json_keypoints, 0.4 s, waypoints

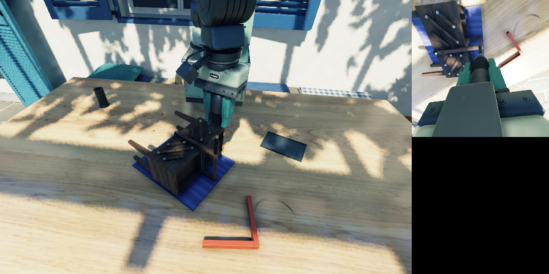R 452 42 242, 0 0 -100, 41 91 0, 32. Camera 816 61 502, -74 -9 -66, -14 99 1
{"arm": {"points": [451.6, 41.6, 362.4, 441.0, 18.0, 242.4, 462.7, 65.5, 242.5]}}

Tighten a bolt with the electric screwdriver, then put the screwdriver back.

{"arm": {"points": [451.1, 42.3, 418.6, 442.6, 22.8, 298.6, 460.8, 60.9, 298.6]}}
